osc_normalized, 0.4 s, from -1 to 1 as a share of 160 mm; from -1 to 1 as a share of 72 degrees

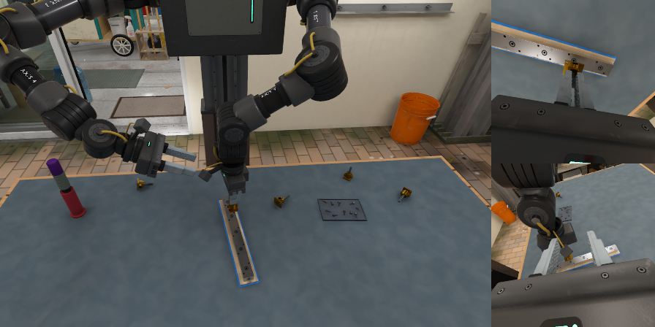R 480 -108 304, 0 91 -41, 100 0 0, 46. L 417 -4 105, 0 -1 -100, -98 -20 0, 7. Camera 1056 -33 777, -77 8 -64, 10 100 1

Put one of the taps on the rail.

[0.000, 0.000, 0.000, 0.000, 0.000, 0.000, 0.17, -0.009, -0.004, -0.160, 0.009, -0.003, -0.023, 1.00]
